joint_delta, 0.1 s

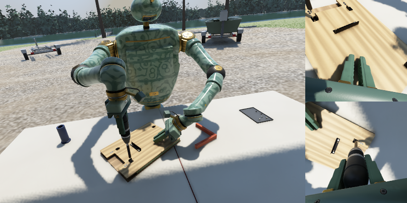R joints 87 23 -66 68 118 -130 14, 608 -179 194, 0 -1 -100, 95 -30 0, 35. L joints 73 17 -90 65 139 -57 115, 510 -53 36, -17 -77 -61, -98 22 0, 10. Torso joints 280. Base. Camera 1126 -123 534, -89 10 -44, 15 98 -9

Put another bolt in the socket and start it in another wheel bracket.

R498499503499491506495465 L498499498498498500500501 B500500500
